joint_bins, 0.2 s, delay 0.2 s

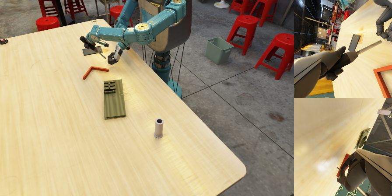R joints 42 9 -76 100 -21 -75 -14, 496 19 30, 77 -45 -46, 37 89 -24, 0, tips 18 39 106, 19 51 108, 7 45 63. L joints 90 23 -89 73 106 -39 -75, 627 6 145, 50 -16 -85, 21 97 -6, 0, tips 67 -95 78, 21 -31 72, 5 -29 61. Torso joints 255. Base. Camera 839 1181 833, -36 -61 -71, -87 50 1

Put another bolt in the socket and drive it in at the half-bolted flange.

130 128 130 129 130 128 126 0 128 128 128 128 128 128 128 128 128 128 128 128 128 128 128 128 0 128 128 128 128 128 128 128 128 128 128 128 128 128
